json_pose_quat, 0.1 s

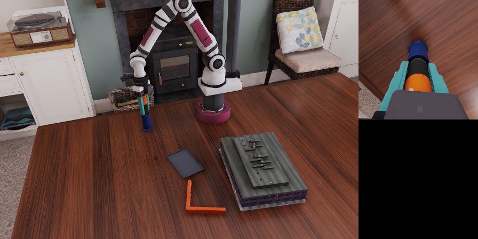R 20 -336 869, 0 0 -100, 77 -64 0, 30. Camera 1127 -416 1604, -79 17 -59, 25 97 -5
{"arm": {"position": [0.020, -0.336, 0.869], "rotation": [0.000, 0.906, 0.424, -0.001], "gripper": 0.030}}

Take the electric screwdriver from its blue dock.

{"arm": {"position": [0.020, -0.336, 0.870], "rotation": [0.001, 0.906, 0.424, -0.001], "gripper": 0.000}}
